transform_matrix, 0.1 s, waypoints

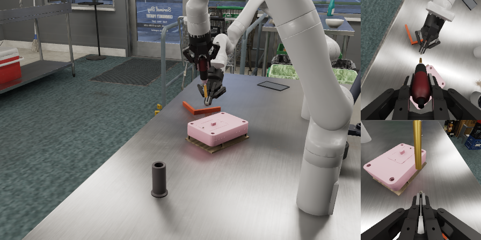R 482 -152 88, 0 80 -60, 100 0 0, 2. L 477 -26 272, 1 -44 -90, -92 -35 16, 29. Camera 152 1186 579, 29 -87 -39, -95 -32 0
right matrix: 0.004 1.000 0.000 0.482 0.598 -0.002 0.802 -0.152 0.802 -0.003 -0.598 0.088; gripper: 0.002
left matrix: 0.381 -0.924 0.008 0.477 -0.829 -0.346 -0.439 -0.026 0.409 0.161 -0.898 0.272; gripper: 0.029

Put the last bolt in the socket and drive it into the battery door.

right matrix: 0.000 1.000 -0.002 0.482 0.602 0.001 0.798 -0.152 0.798 -0.001 -0.602 0.087; gripper: 0.001
left matrix: 0.381 -0.925 0.004 0.476 -0.826 -0.342 -0.448 -0.038 0.415 0.168 -0.894 0.248; gripper: 0.000
